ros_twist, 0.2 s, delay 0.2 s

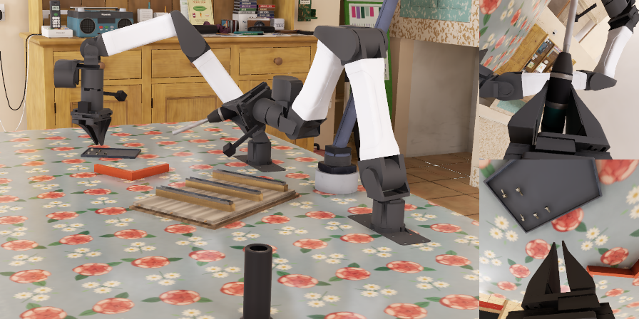R 450 -464 52, 4 2 -100, -75 67 -1, 11. L 195 -197 162, 15 -99 8, 51 14 85, 34. Camera 938 1542 473, -40 -89 -22, -92 40 2

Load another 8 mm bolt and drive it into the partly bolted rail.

right_twist: {linear: {x: -0.005, y: -0.062, z: -0.043}, angular: {x: -0.02, y: 0.06, z: 0.35}}
right_gripper: {position: 0.011}
left_twist: {linear: {x: 0.019, y: 0.009, z: -0.012}, angular: {x: 0.03, y: -0.03, z: 0.11}}
left_gripper: {position: 0.024}
